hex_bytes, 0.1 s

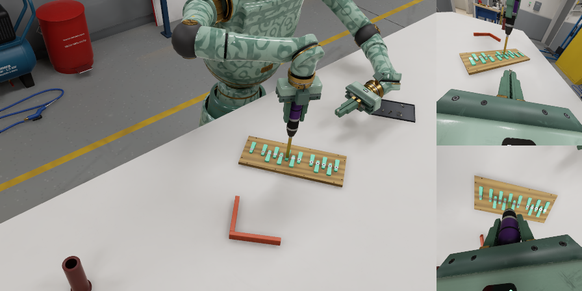R 215 769 943, -1 100 2, 99 1 14, 33. L 390 861 1081, -83 21 -52, -53 -1 85, 2. Base. Camera 1704, 0 68 73, 100 -1 0

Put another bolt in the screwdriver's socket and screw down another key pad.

800800800800800800CAA8008008008047FF80EFFF800800800
